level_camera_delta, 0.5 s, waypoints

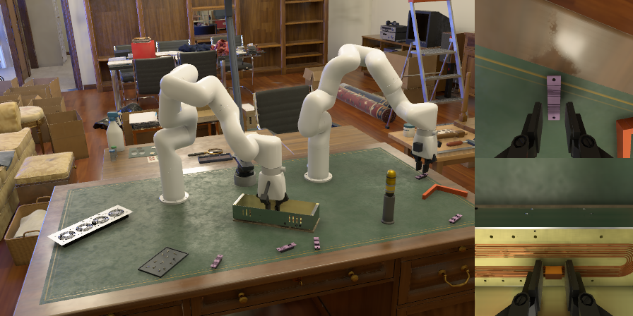R 95 815 1578, 0 100 0, -93 0 37, 25. L 778 799 1884, 0 100 0, 54 0 -84, 26. Camera 856, -2 36 93, 100 5 0

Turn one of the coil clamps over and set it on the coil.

L500524500500500500500
